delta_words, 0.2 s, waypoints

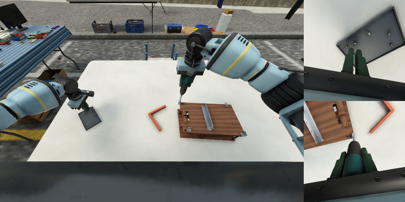R 168 377 407, 0 100 -1, -100 0 7, 32. L -408 568 385, 0 100 0, -13 0 -99, 6. Base. Camera 609, 0 78 62, 100 0 0

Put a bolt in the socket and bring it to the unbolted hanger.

R down 2 tipaway 0 close 32 L right 0 tipaway 0 open 2 B500500500
